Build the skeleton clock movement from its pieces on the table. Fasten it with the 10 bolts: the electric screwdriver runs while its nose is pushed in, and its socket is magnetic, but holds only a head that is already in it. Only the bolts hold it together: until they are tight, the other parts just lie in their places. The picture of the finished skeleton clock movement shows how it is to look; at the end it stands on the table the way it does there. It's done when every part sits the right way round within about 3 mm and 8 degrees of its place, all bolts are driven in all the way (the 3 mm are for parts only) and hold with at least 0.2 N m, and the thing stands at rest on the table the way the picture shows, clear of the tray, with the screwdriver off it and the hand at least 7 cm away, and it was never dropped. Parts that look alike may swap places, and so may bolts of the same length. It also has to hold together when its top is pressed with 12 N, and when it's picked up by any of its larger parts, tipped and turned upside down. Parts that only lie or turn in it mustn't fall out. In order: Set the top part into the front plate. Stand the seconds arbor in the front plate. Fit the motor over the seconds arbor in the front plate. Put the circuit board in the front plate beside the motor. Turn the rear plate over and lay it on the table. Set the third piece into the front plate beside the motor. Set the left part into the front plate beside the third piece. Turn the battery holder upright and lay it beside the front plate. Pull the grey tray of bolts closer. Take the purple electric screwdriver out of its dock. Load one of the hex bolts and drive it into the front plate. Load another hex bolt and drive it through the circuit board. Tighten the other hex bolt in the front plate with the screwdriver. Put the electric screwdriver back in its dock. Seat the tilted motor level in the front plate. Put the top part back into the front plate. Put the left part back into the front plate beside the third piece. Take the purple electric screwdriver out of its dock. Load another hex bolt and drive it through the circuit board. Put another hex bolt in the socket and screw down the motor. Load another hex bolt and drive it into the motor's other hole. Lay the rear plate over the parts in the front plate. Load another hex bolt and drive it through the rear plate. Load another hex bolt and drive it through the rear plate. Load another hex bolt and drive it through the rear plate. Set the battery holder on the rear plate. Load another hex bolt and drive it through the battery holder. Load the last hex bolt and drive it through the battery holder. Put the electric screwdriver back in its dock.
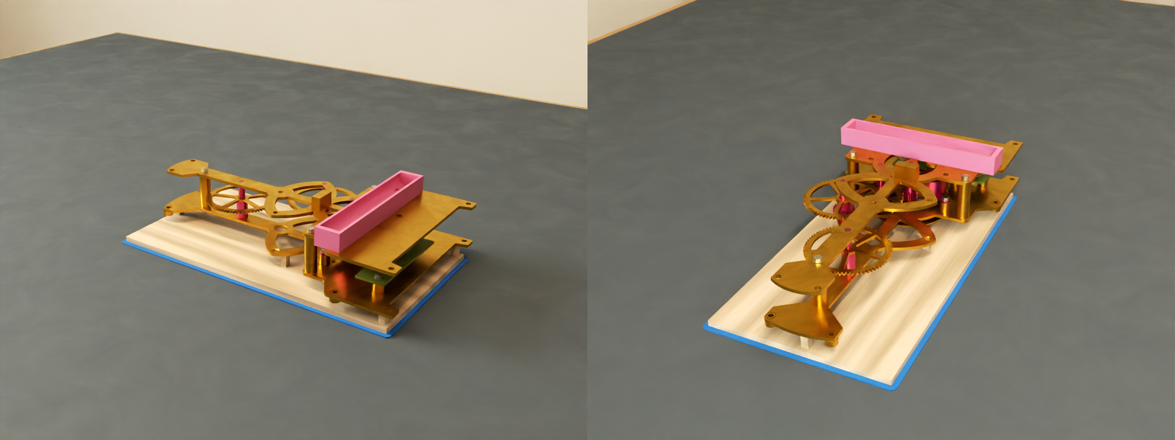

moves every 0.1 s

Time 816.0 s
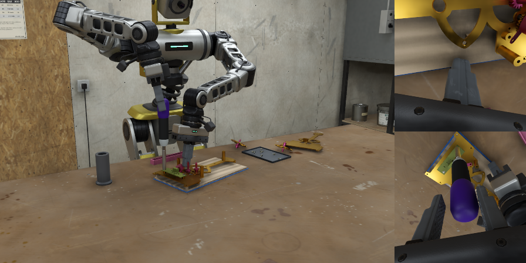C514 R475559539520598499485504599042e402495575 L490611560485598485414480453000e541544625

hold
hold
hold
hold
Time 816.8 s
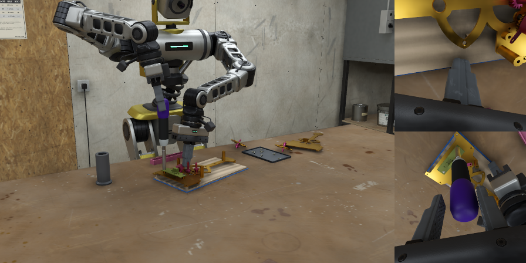C514 R475559539520598499485504599042e402495575 L490611560485598485414480453000e541544625

hold
hold
hold
hold
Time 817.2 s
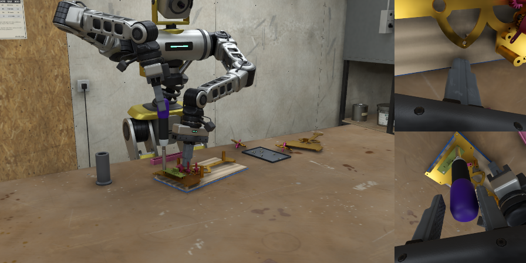C514 R475559539520598499485504599042e402495575 L490611560485598485414480453000e541544625

hold
hold
hold
hold
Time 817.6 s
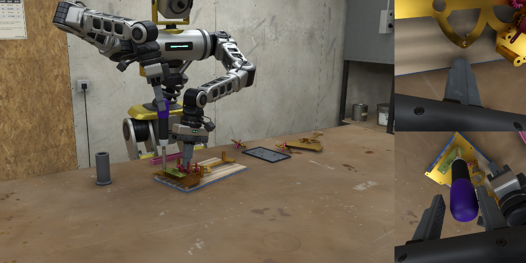C514 R475559539520598499485504599042e402495575 L490611560485598485414480453000e541544625

hold
hold
hold
hold
